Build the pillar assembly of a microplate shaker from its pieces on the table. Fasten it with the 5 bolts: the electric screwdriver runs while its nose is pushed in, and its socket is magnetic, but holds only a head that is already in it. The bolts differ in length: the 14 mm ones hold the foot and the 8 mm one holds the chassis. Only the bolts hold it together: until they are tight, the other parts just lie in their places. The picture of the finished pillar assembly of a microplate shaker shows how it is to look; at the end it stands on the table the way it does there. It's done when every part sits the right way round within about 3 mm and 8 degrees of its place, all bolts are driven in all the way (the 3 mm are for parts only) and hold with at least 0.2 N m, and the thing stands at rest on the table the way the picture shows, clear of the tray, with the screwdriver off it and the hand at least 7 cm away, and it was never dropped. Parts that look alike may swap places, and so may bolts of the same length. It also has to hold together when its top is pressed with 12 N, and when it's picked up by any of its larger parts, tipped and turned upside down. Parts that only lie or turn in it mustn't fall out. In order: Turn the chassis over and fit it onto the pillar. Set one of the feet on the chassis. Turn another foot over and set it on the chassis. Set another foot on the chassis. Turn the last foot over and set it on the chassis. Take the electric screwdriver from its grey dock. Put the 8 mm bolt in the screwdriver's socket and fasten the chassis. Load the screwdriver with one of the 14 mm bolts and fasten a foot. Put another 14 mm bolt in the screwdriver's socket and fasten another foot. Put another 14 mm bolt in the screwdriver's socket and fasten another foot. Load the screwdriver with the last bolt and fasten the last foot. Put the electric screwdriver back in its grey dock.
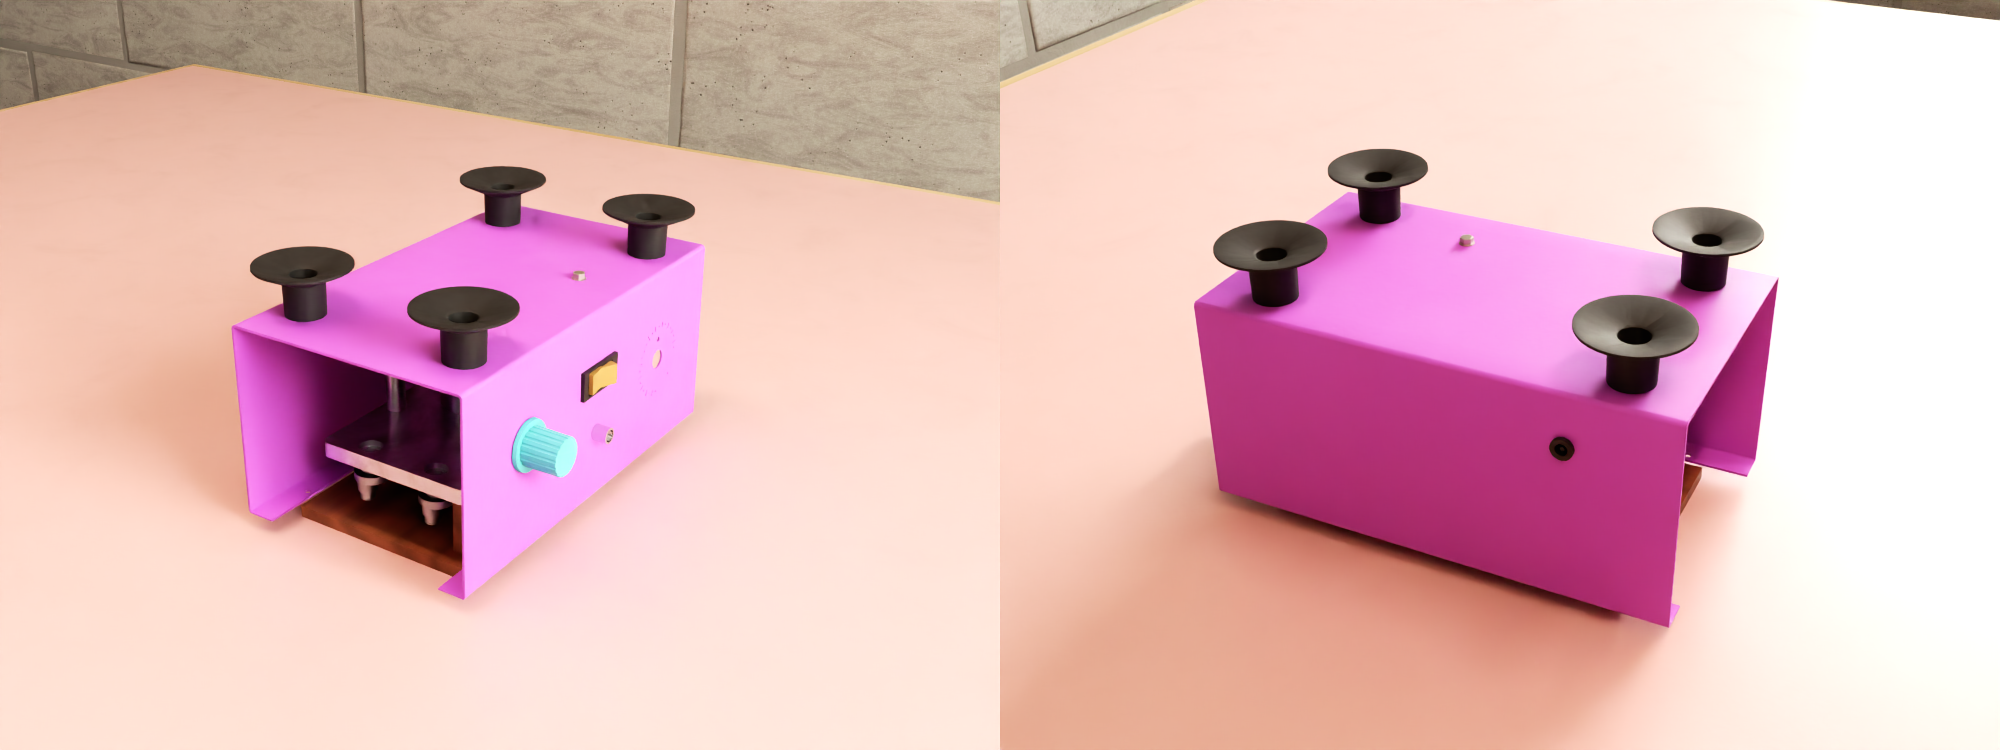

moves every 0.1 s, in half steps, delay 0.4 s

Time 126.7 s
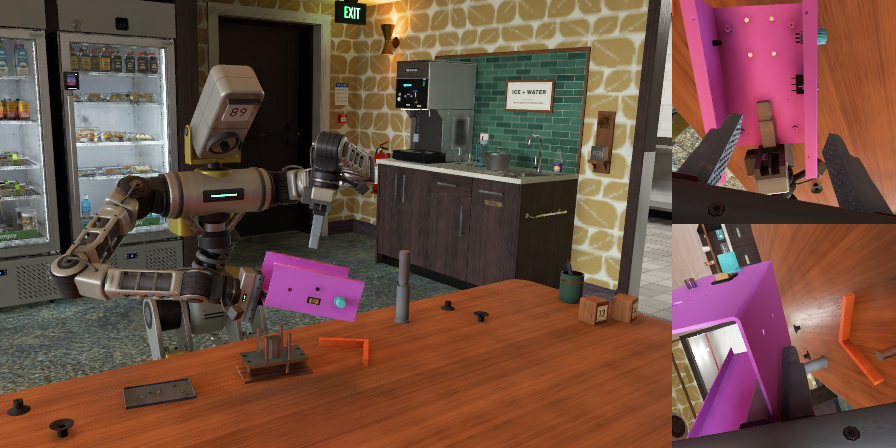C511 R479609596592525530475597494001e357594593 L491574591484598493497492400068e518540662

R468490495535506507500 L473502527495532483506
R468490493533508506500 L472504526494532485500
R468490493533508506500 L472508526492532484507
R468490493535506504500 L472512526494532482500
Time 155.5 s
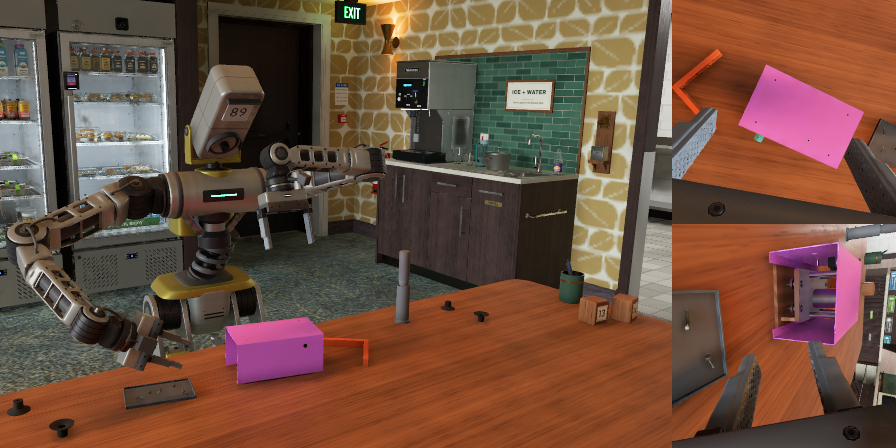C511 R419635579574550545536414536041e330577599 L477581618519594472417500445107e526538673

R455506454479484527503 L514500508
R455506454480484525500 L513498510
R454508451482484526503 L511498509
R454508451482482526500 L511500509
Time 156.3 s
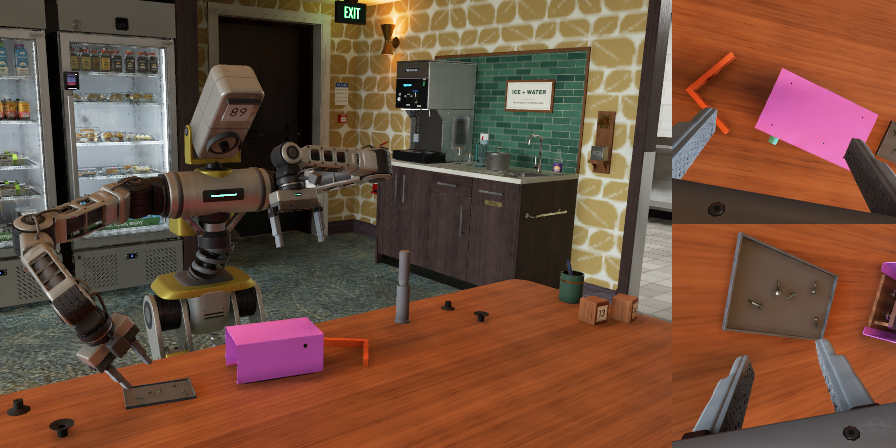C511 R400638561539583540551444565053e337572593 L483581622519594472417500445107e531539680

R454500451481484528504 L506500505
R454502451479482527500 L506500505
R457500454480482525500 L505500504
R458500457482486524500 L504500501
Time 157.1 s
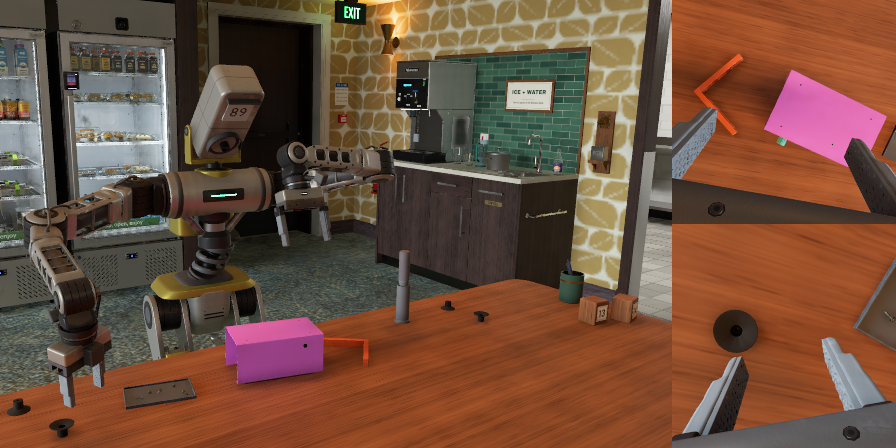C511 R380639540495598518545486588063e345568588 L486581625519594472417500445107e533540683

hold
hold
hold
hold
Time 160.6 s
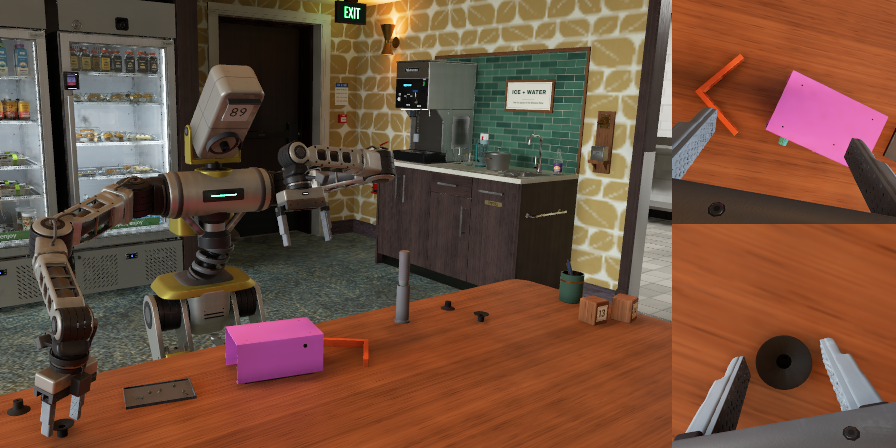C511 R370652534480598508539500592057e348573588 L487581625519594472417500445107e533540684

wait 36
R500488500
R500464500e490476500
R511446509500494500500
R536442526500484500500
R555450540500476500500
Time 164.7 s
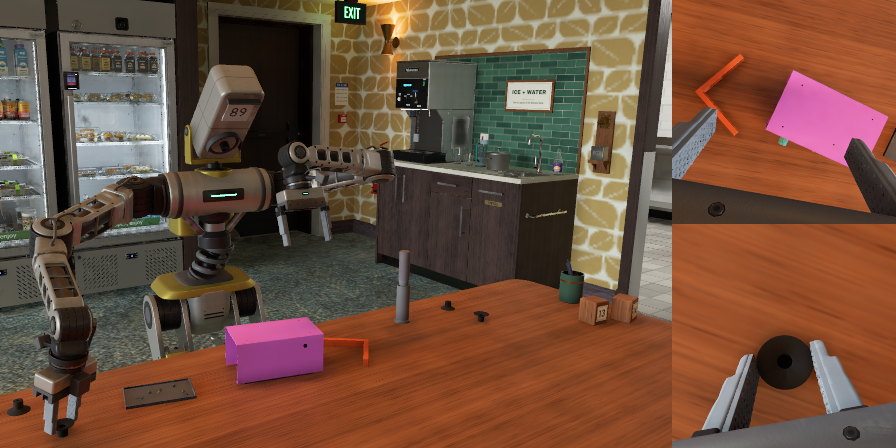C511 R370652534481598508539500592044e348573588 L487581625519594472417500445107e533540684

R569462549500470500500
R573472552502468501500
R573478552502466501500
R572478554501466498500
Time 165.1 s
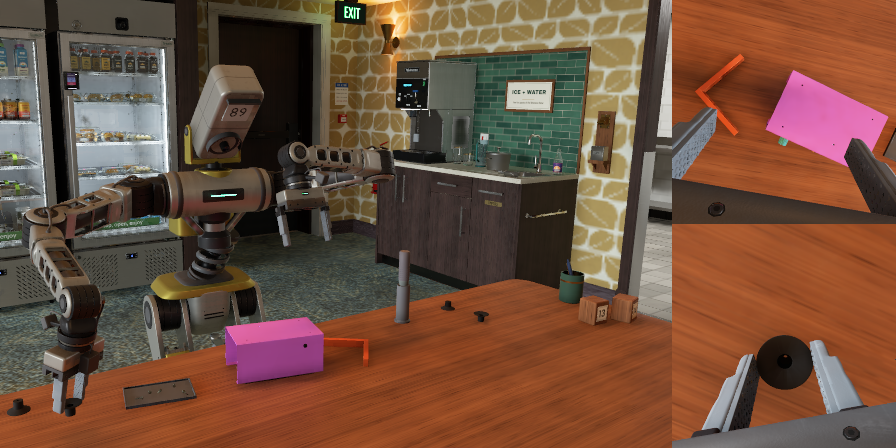C511 R375641537480598506531500595044e344567589 L487581625519594472417500445107e533540684

R572478554501466498500
R575478554501466498500
R575478554502466501500
R578480553502466501500e544488486
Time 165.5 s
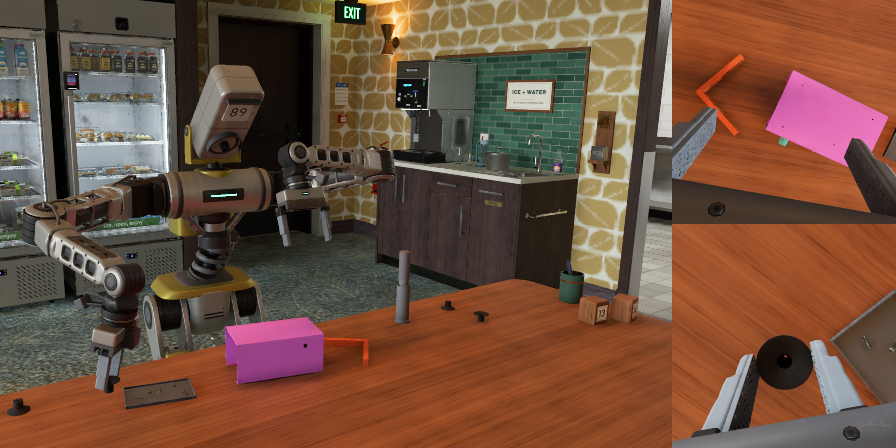C511 R390635548479598501507500600044e345564588 L487581625519594472417500445107e533540684

R578480553500466500500
R578478553501466498500
R577478555501466498500
R575478554500466500500
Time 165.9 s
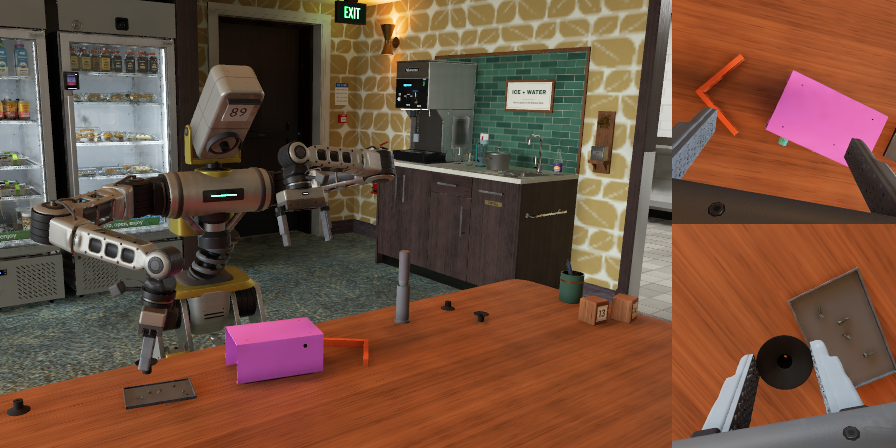C511 R406630560479598496482500598044e350563586 L487581625519594472417500445107e533540684

R575478554500466500500
R577476555501466498500
R575476556501466498500e568484500
R574476555500468500500
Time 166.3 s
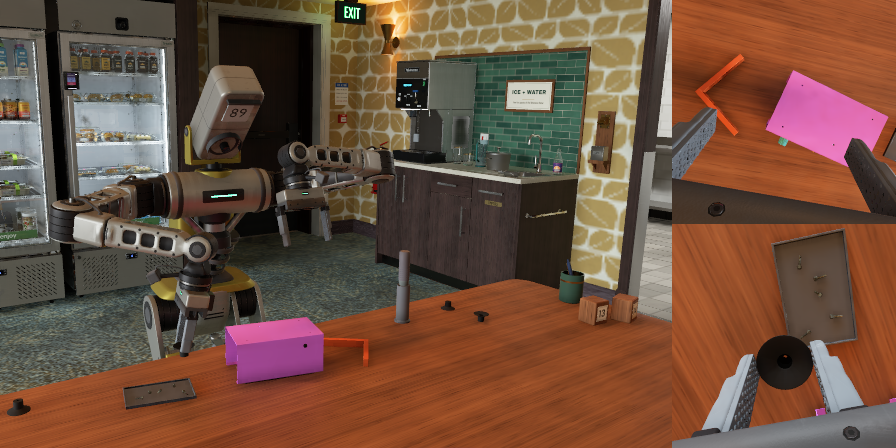C511 R423626571481598491457500590044e361561584 L487581625519594472417500445107e533540684

R569478551500470500500
R558482543500474500500
R542488530501480498500
R526494518501488498500
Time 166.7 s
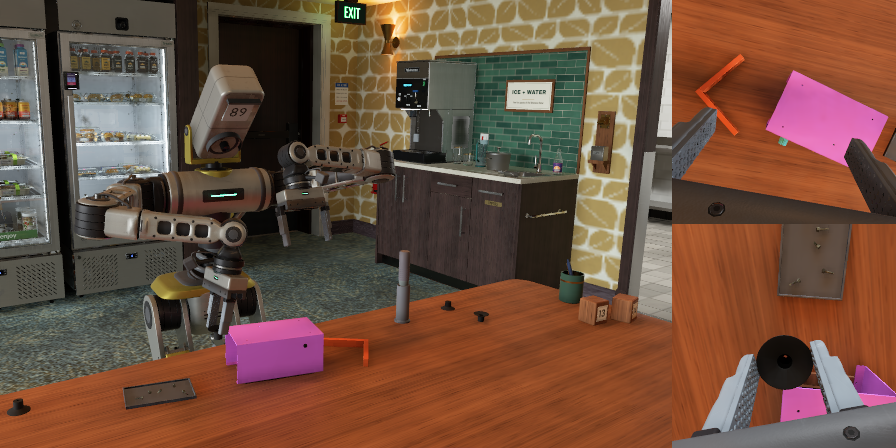C511 R440620583484598487436500577044e375559583 L487581625519594472417500445107e533540684

R512498507500496500500
R503500502
hold
hold
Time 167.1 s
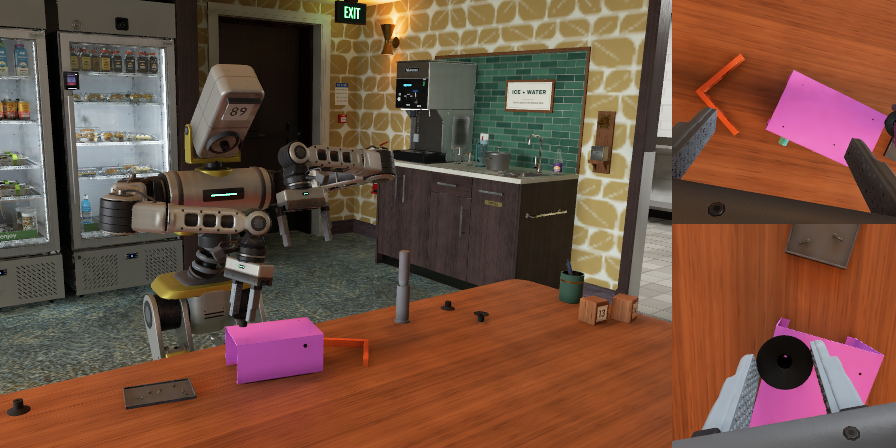C511 R450617591486598484424500565044e387557584 L487581625519594472417500445107e533540684

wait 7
R500512500
R500528500
R500536500
R499534502
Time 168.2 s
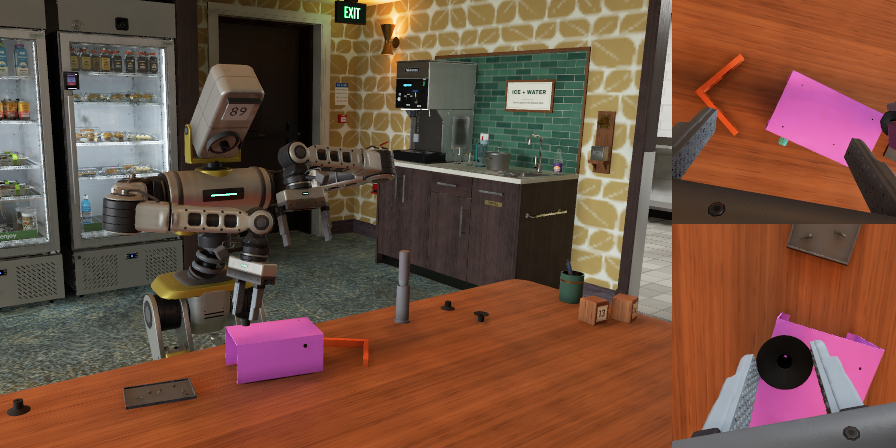C511 R452617592487598484423500564044e389557585 L487581625519594472417500445107e533540684

R499526502
R502520501
R503512500
R500504500500500500514
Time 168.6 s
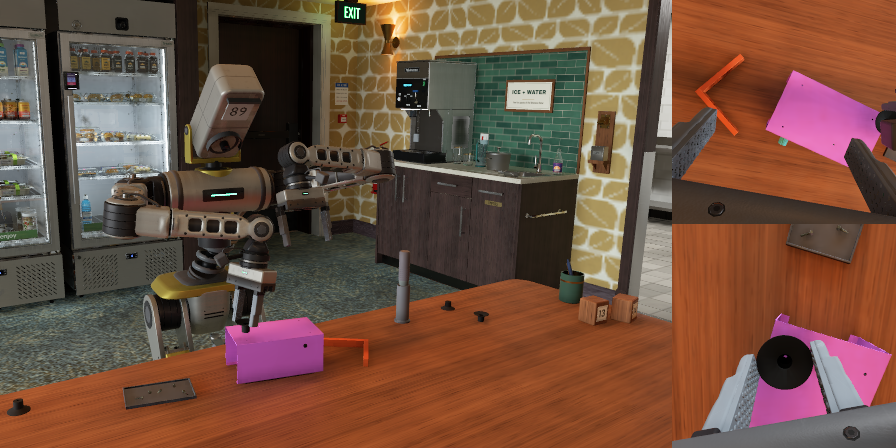C511 R452622592486598484423500564044e389559585 L487581625519594472417500445107e533540684

R500500500500500500512
hold
hold
hold
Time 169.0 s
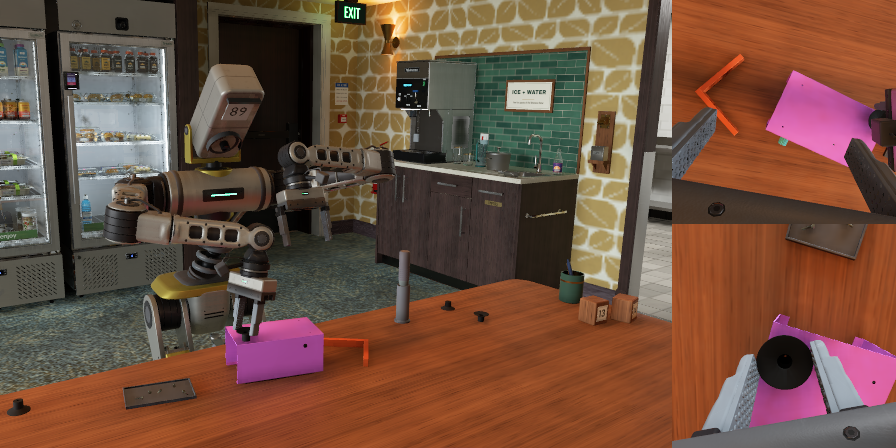C511 R452626592487598484423500564044e390562585 L487581625519594472417500445107e533540684

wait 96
R500498500
R497478500 L498502496499500504500
R494454498500500500503 L495502491498498509497
R470456489500508500500 L491504485498494516507
R436474478500518500497 L489506481497494520496
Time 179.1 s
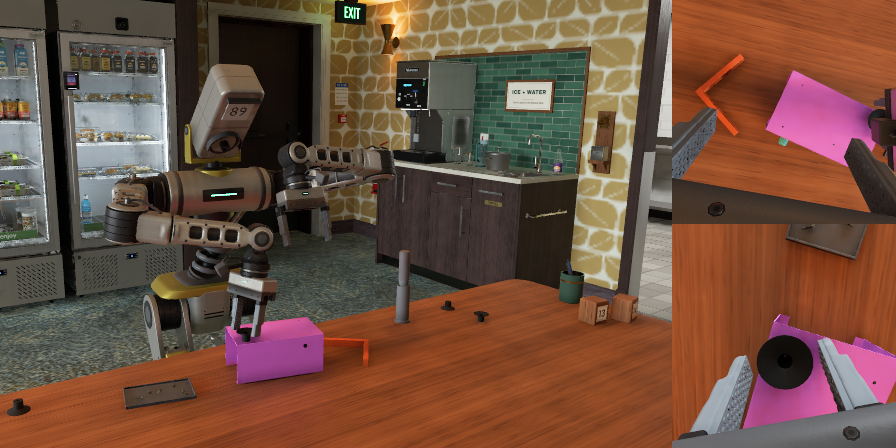C511 R452626592487598484423500564056e390562585 L487581625519594472417500445107e533540684

R415496469500526500500 L486506479496494522500
R409512467500526503495 L486506479496494522496
R408522469500526503505 L486508479496492522500
R409520470499526502500e415502505 L486506479496492522496
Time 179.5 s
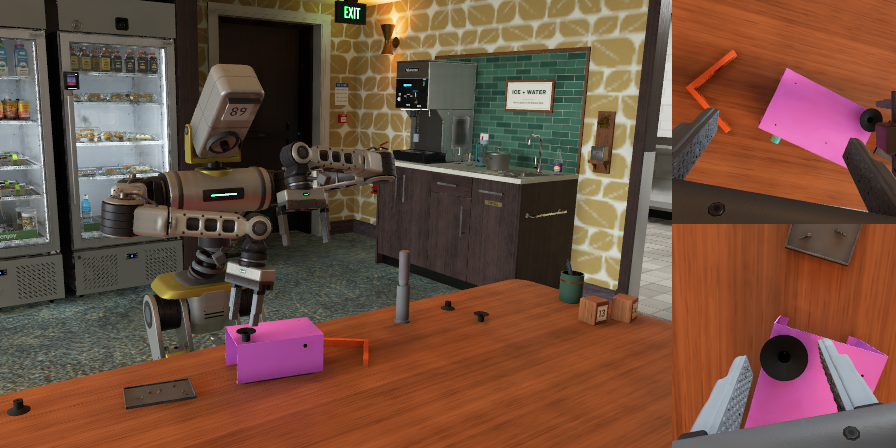C511 R449619591486598484424500565056e386558584 L486582623513595471418494443104e534541684

R411518471499526502500 L486504479496494522500
R411518471499526502497 L486504479494494523496
R408520471500528503500 L486506479496492525500
R408520471502526501500 L485506480497492523496
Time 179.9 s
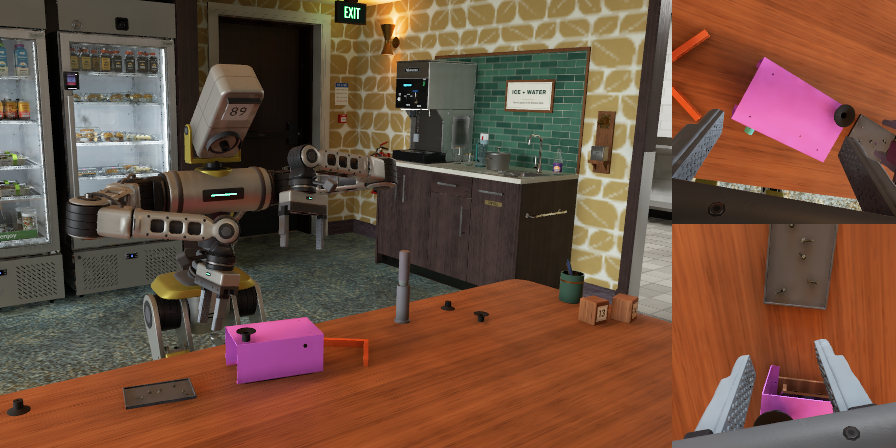C511 R433620585483598487436499577051e368559583 L483583619501595469422481440097e535545684

R408520471500526500500 L486504479496494522500
R408522471499526502497 L487504477494494523496
R408522471499526502507 L487504477494492523500
R409522470499526502500 L487504477496492522496
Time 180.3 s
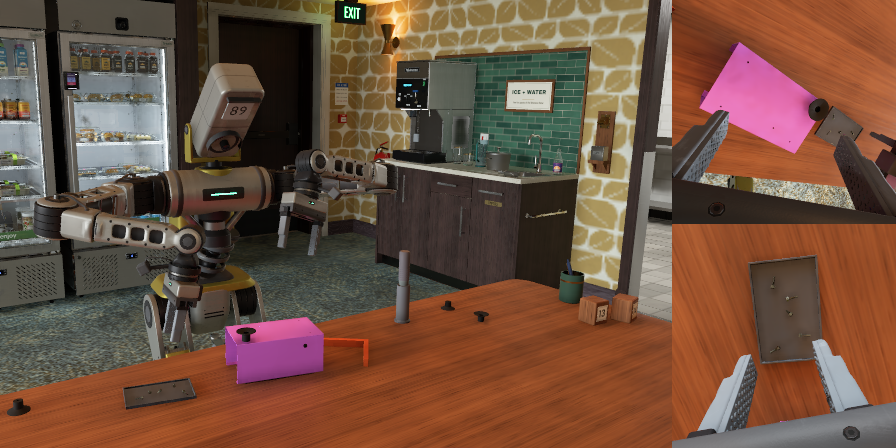C511 R413624579481598490452500588048e350560586 L480584615486593466430466437089e536549685

R411520468499526502500 L487502477496494522500
R412516469500526503497 L487502477494494523496
R412514469499526502500 L489504479496492525500
R411516471499526502500 L489504479497492523497
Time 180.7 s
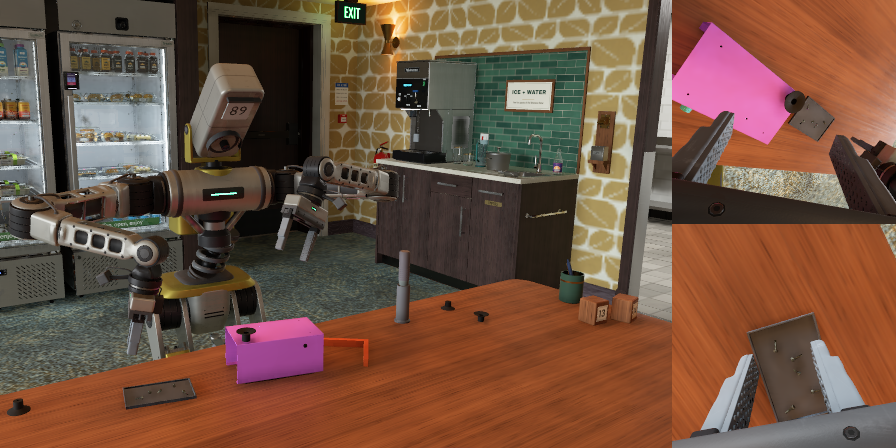C511 R391629572478597494473500596045e334562593 L477585610471588461442452434081e537554686

R408520471499526502500 L488502480496494522500
R408520471500526500497 L488502480494494521497
R413520472500526500500 L491504483496494518500
R421518474499524502500 L492504484499496514500
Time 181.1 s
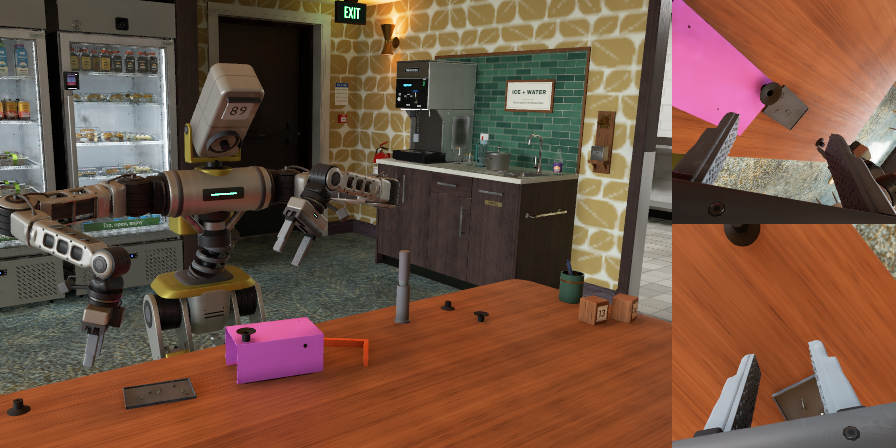C511 R374633567477597498490500599042e323562601 L474586605460581458453442434073e537559686

R438514479499518502500 L494502488499496512500
R455510486499512502500 L498502493497498508500
R475504493 L500500497
R490502497500502500503
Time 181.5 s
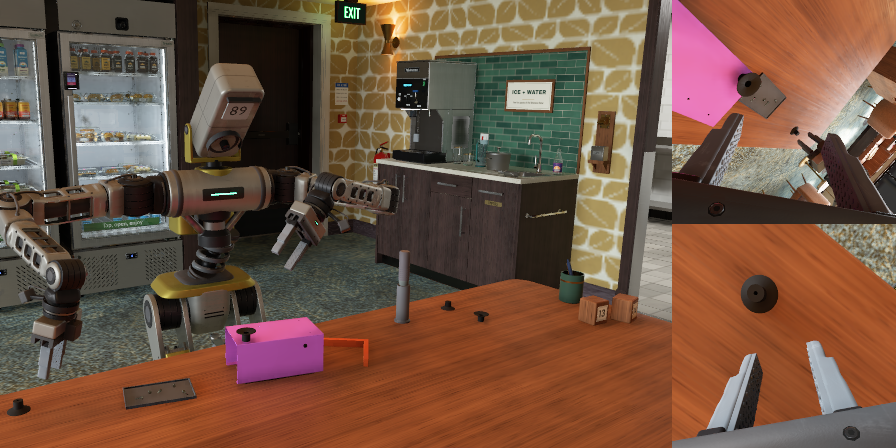C511 R352638560477597503512500599039e317562608 L472586601449572453468433433067e537564686

hold
hold
R503500500500500500496
hold
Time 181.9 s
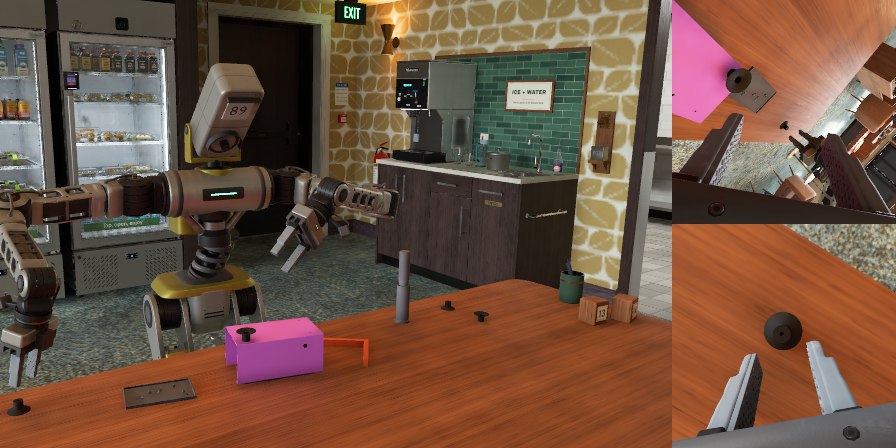C511 R341640557476597505522500598039e316562609 L471587599446568451473430434067e537566686

hold
hold
hold
hold
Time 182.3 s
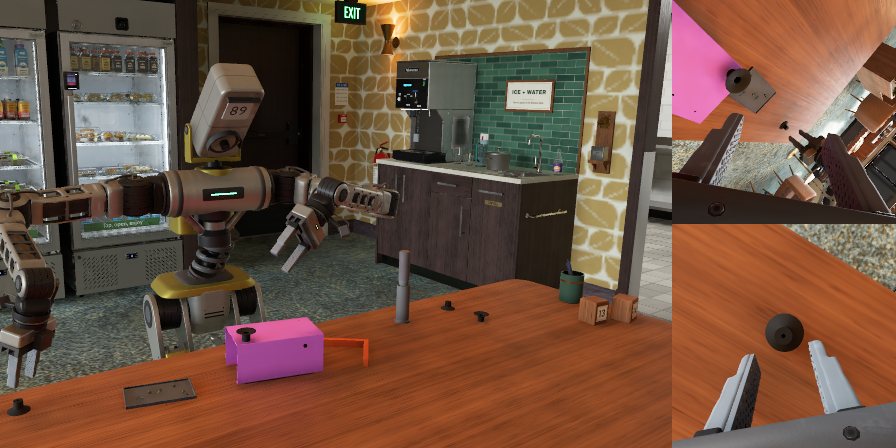C511 R341640557476597505522500598039e316562609 L471587599446568451473430434067e537566686

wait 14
R497510500500500500503
R492530501
R489546501499500502493
R489552501
R490544503500500500500
R490532503
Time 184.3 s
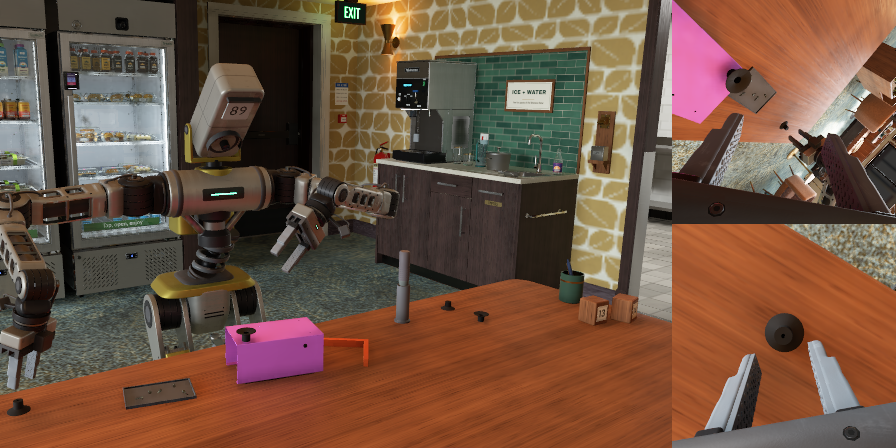C511 R341642557476597505522500598041e316562609 L471587599446568451473430434067e537566686

R496520502
hold
hold
hold
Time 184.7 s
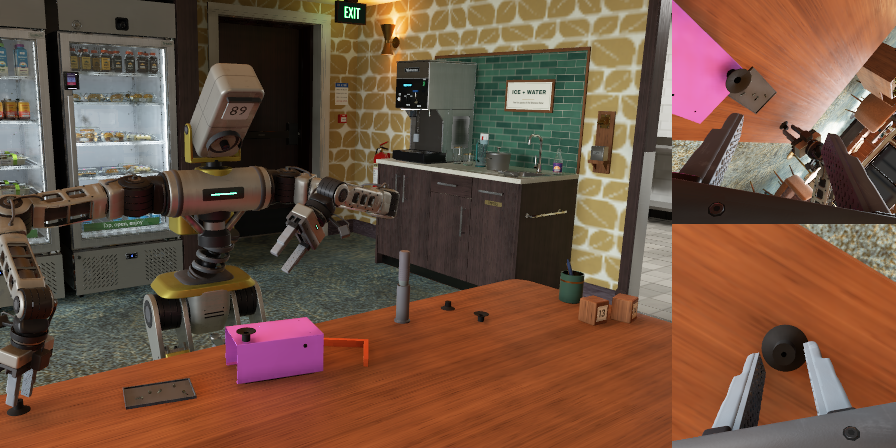C511 R339652557476597505522500598034e317564608 L471587599446568451473430434067e537566686

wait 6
R500500500500500500479
hold
hold
hold
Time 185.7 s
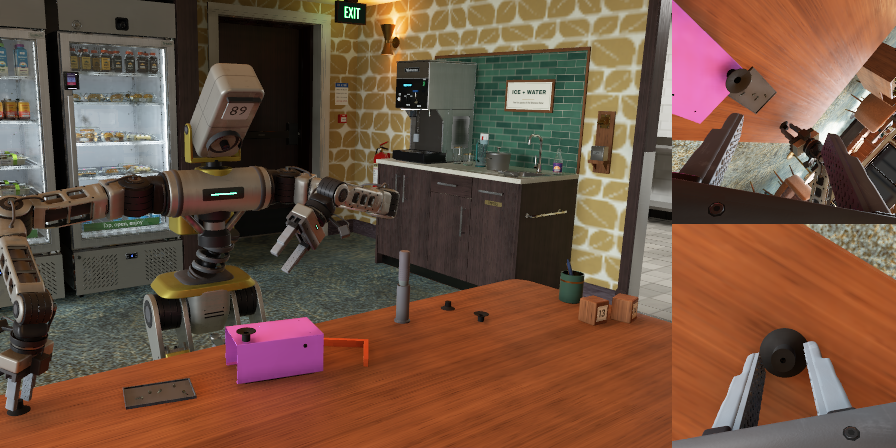C511 R338653557476597505522500598034e318565607 L471587599446568451473430434067e537566686

hold
R500500500500500500492
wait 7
R500488500
R500462500
R512442504505500494500
R539438512511500483500
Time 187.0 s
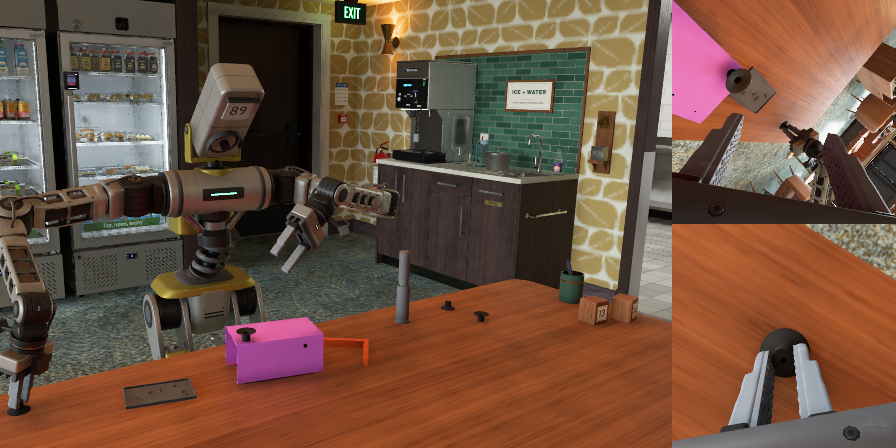C511 R338653557476597505522500598018e318565607 L471587599446568451473430434067e537566686

R561448520517502475500
R573464524521502470500
R576476524522502469500
R576480524520502468500
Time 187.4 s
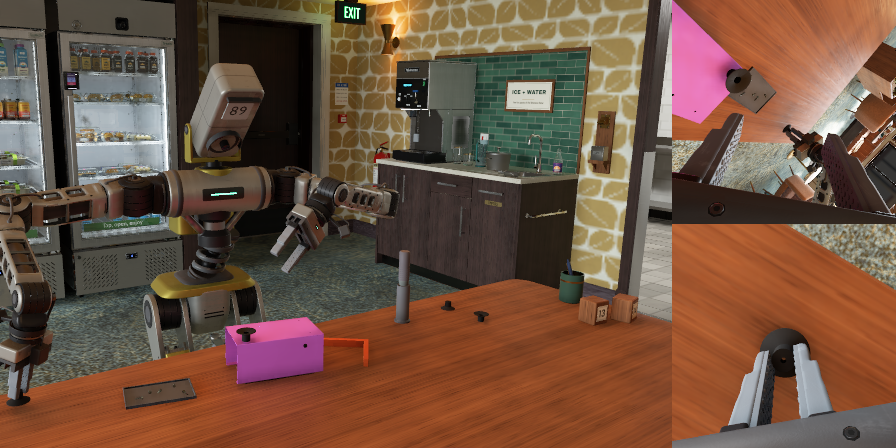C511 R339646558478597506522499598018e316563609 L471587599446568451473430434067e537566686

R576480524520502468500
R574480525520502468500
R574478525520502468500
R573476527520502468500
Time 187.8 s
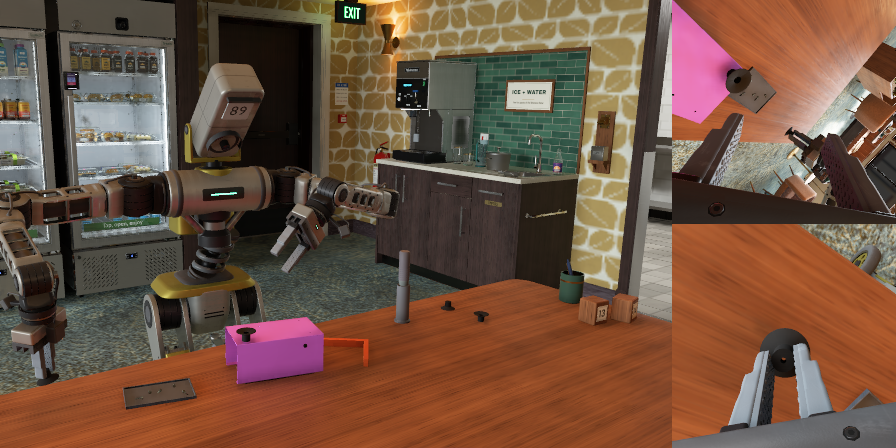C511 R354637562498598520521481596018e316562608 L471587599446568451473430434067e537566686

R573474527522500469500
R572474525521500470500
R573474524519502469500
R573474524520502468500
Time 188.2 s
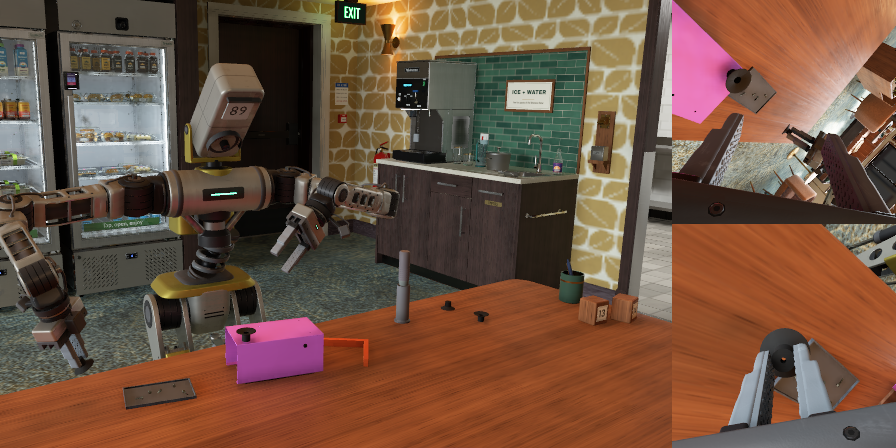C511 R370633567521592534516463591018e319563606 L471587599446568451473430434067e537566686

R573474524520502468500e518506484
R572474521522502469500
R574472519520502468500
R571472523520502468500
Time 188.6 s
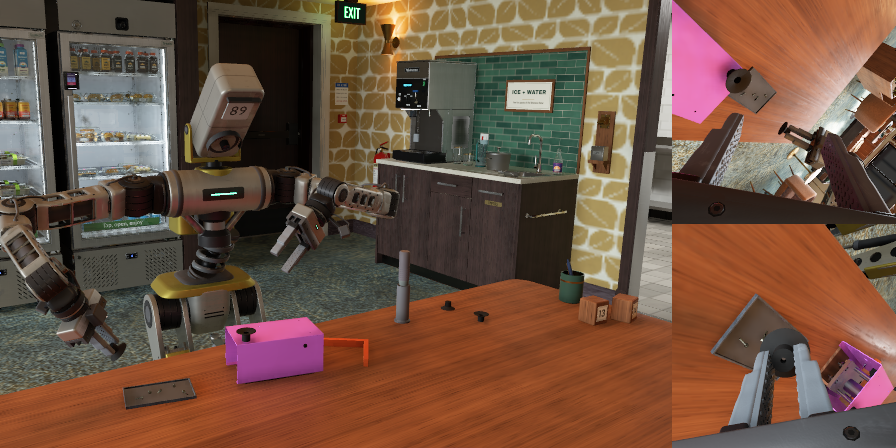C511 R386627573541579546506447585018e322565603 L471587599446568451473430434067e537566686

R571472523519502469500
R571472520521502470500
R569472519522502469500
R566472519520502468500
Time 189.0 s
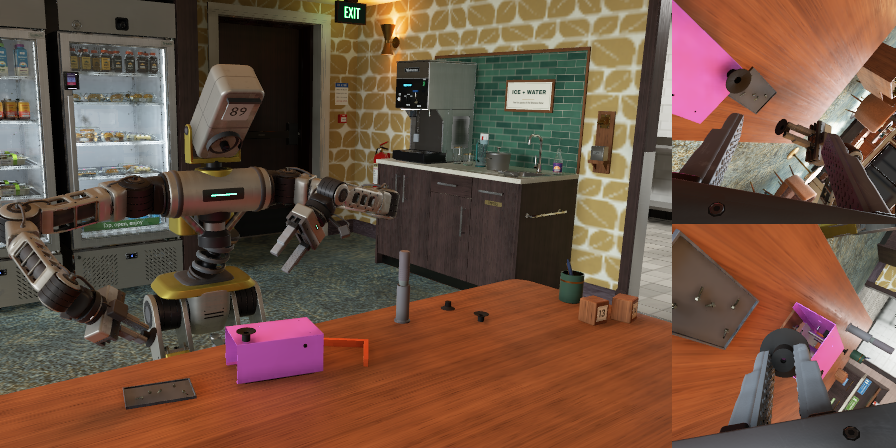C511 R402621578558558556492435575018e326567599 L471587599446568451473430434067e537566686

R566470519519502469500
R566470516519502469500
R566470516520502468500
R565470518522502469500
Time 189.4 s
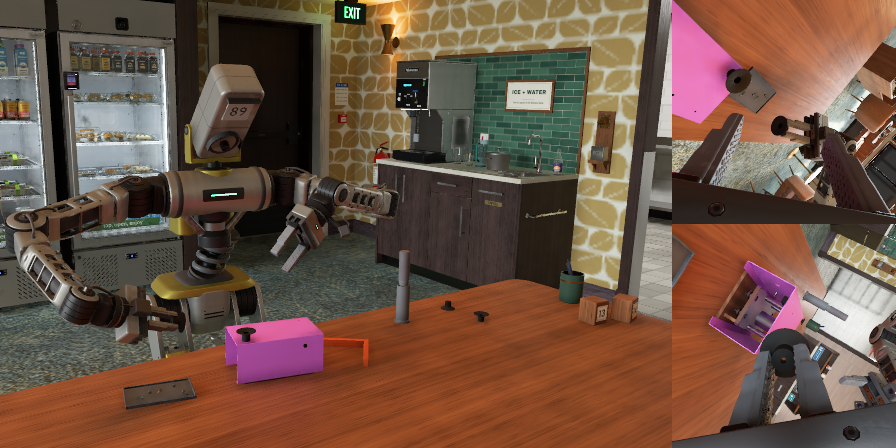C511 R415616582569538562480428566018e332572596 L471587599446568451473430434067e537566686

R565470518521502470500
R566470516519504469500
R565472518520504468500
R564472519522502469500
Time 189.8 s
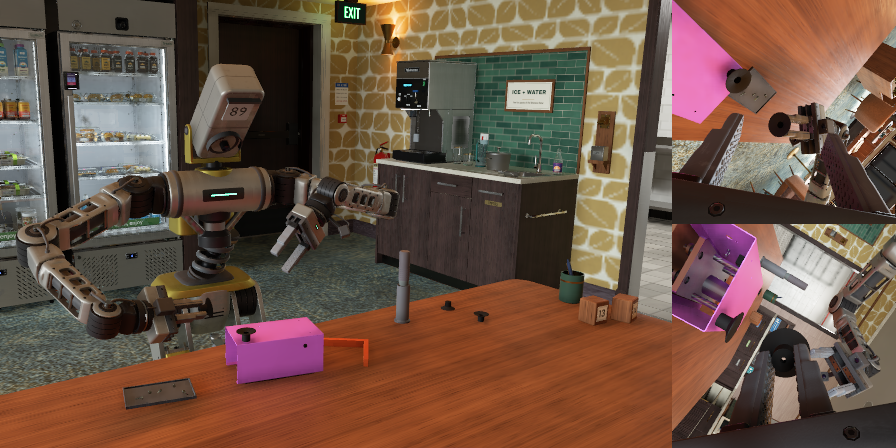C511 R431609586575508565460426555018e339579594 L471587599446568451473430434067e537566686

R562472518521502470500
R558474517518502474500
R547480514514502478500
R532486507511502483500
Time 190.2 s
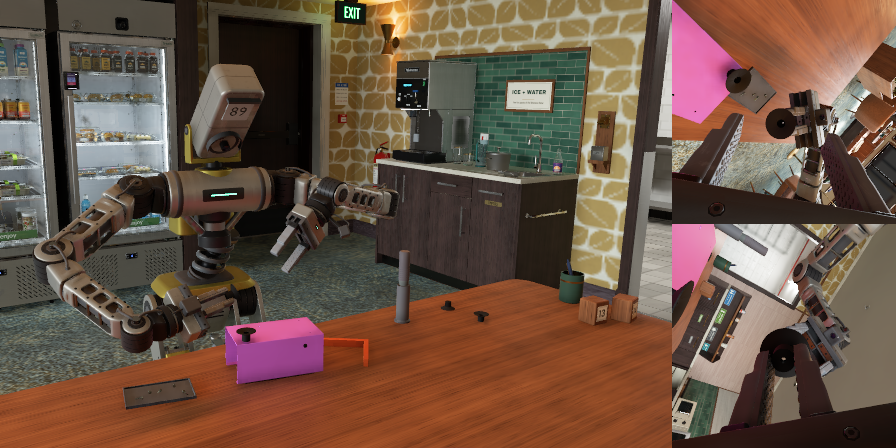C511 R446602589575480563444430545018e349587592 L471587599446568451473430434067e537566686

R519492505506500489500
hold
hold
hold
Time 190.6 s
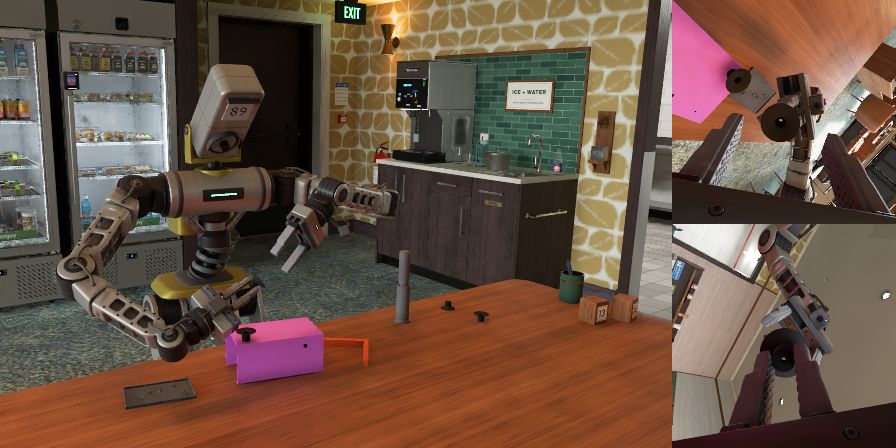C511 R458597593569457558431437536018e360596593 L471587599446568451473430434067e537566686

hold
hold
hold
hold
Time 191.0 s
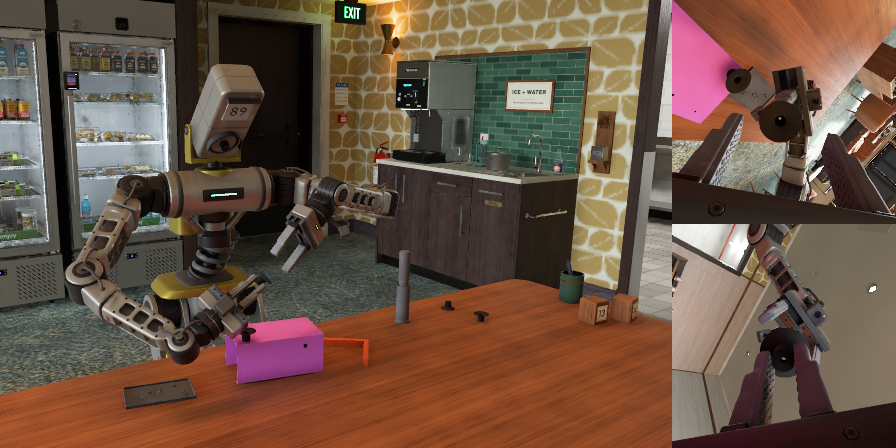C511 R460596594567453557428439534018e363598594 L471587599446568451473430434067e537566686

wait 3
L498500499502500501497
L489510494
L477522487500498500500
L468530483
L465530483
L470526487
L480518490500500500503
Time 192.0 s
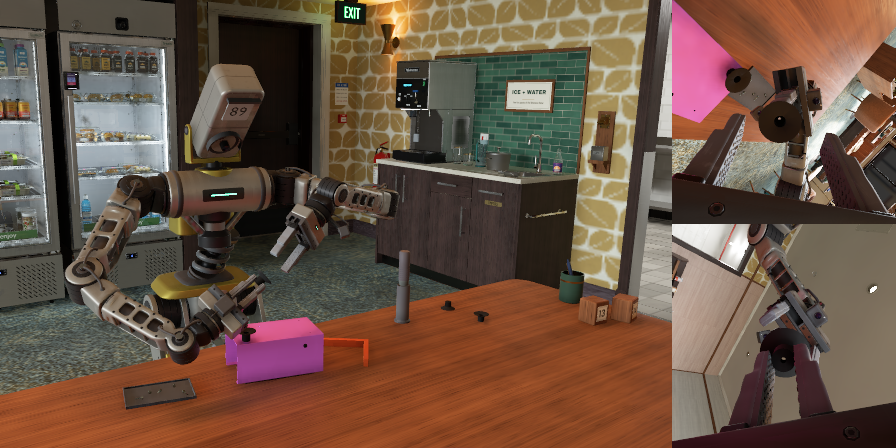C511 R460596594567453557428439534018e363598594 L471587598445568451473431433064e536566685

L489510494
L496504499500500500495
L500500500
hold
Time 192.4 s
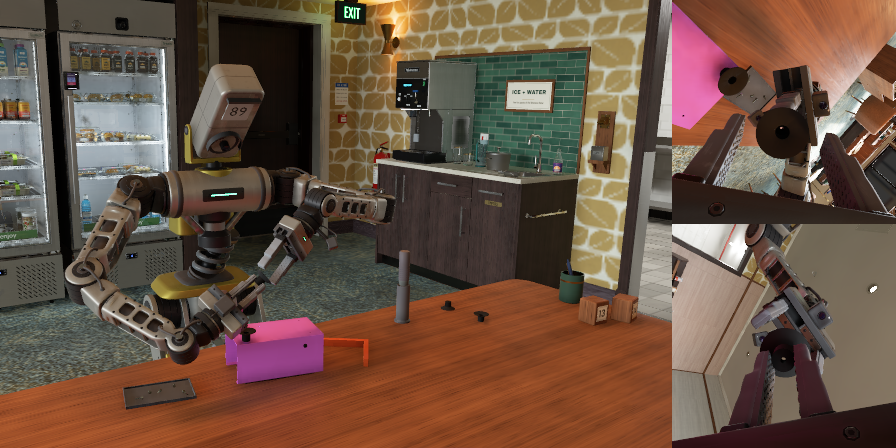C511 R460596594567453557428439534018e363598594 L464593595446568451473431433064e534569680

L500500500500500500477
L500500500
hold
hold
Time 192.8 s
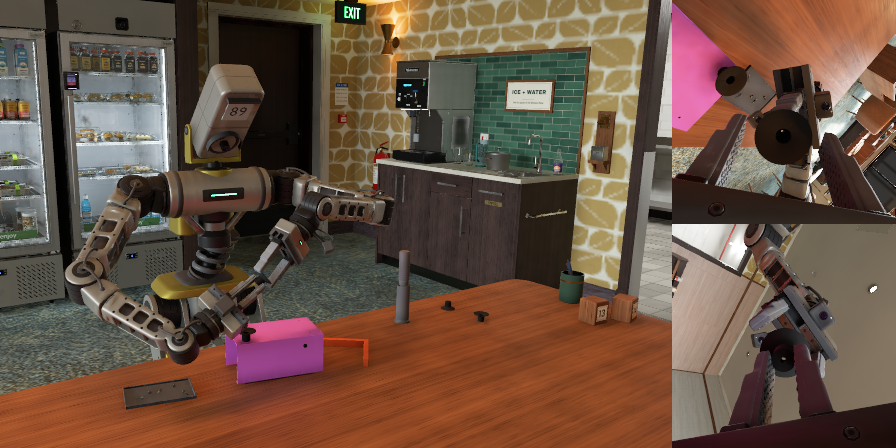C511 R460596594567453557428439534018e363598594 L462595594446568451473431433061e533569679

L500500500500500500493
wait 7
R500500500500500500515
R500500500500500500509
hold
hold
L503496502
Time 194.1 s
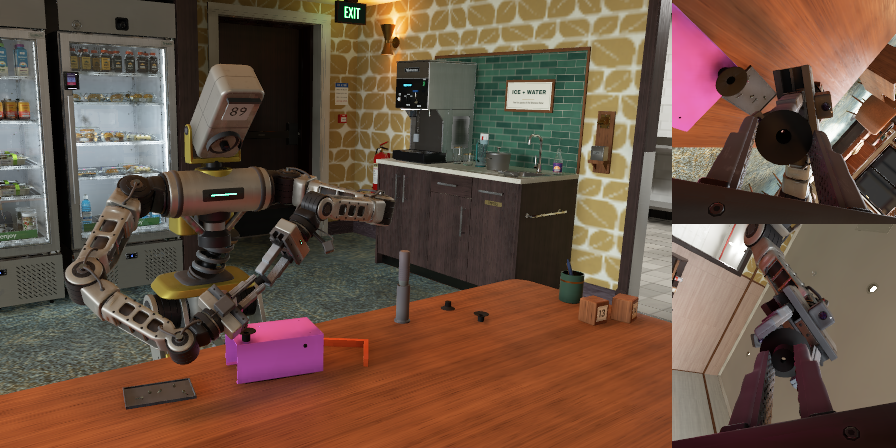C511 R460596594567453557428439534018e363598594 L462595594446568451473431433044e533569679

L520482510
L536474518502500497500
L546488523507500488500
L542510520512502479500
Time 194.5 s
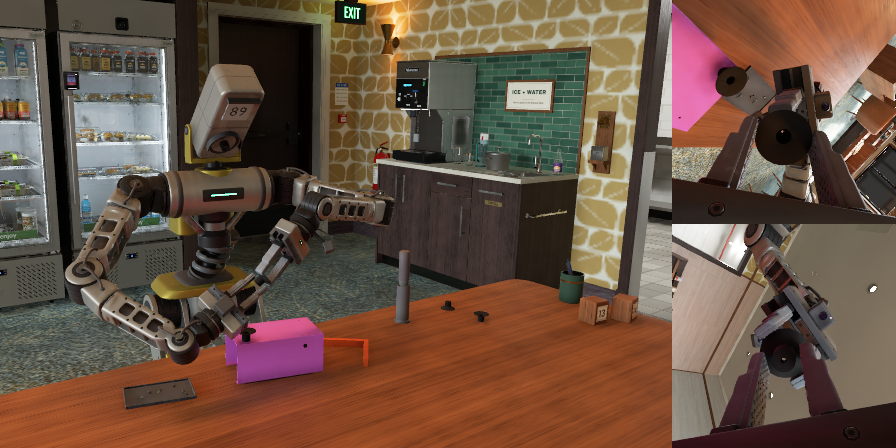C511 R460596594567453557428439534027e363598594 L462595594446568451473431433044e533569679

L535528514515502471500
L527536511516500470500
L525540510516500470500
L527540511516500470500
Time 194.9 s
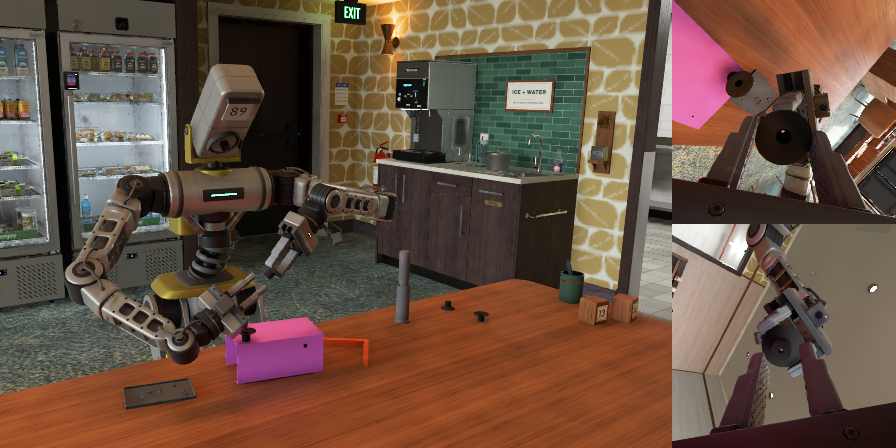C511 R460596594567453557428439534027e363598594 L469591597449571452471433432044e535566683

L526538513515500468500
L526540513516500467500
L526540513517502468500
L527540511516500470500
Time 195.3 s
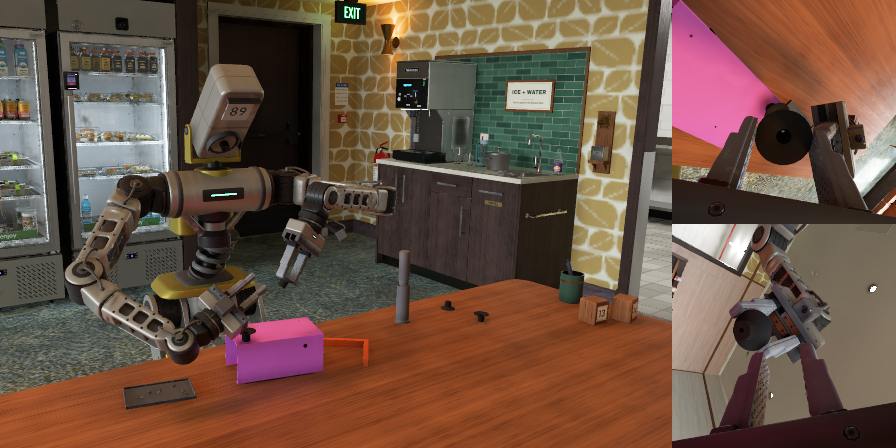C511 R460596594567453557428439534027e363598594 L474597600463584460459447426044e534562680

L527536511515500471500e484484475
L524534511515500471500
R500500500 L524530511514500473500
L521528509511502476500
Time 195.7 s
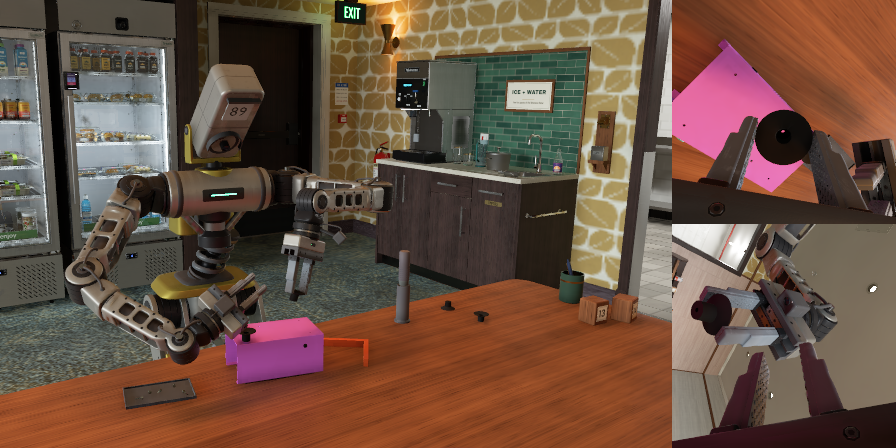C511 R460596594567453557428439534027e363598594 L481607603487595473447470421044e532560675

L515518507509502482500
L510512503507500488500
L504506501
hold
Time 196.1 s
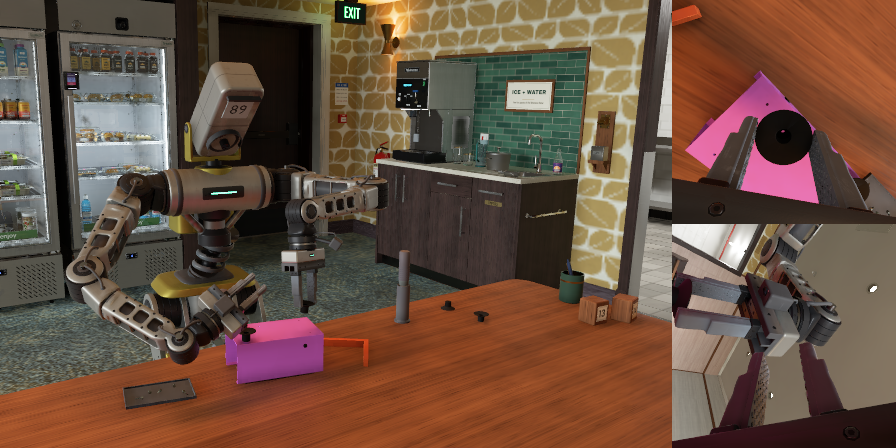C511 R460596594567453557428439534027e364597594 L486614605505598482443488419044e528557670

hold
hold
hold
hold
